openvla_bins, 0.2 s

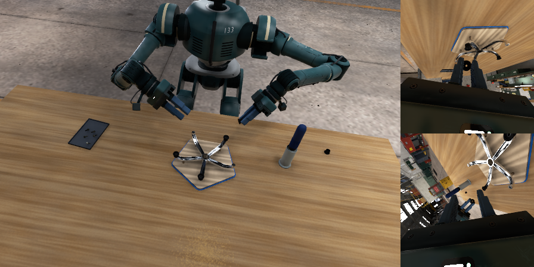R -57 -68 886, 76 62 21, -47 29 83, 40. L 164 -51 989, -69 65 31, 9 51 -86, 16. Base. Camera 808, 6 -68 -73

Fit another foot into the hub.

136 129 131 139 127 129 93 94 125 113 161 86 155 1 128 128 128
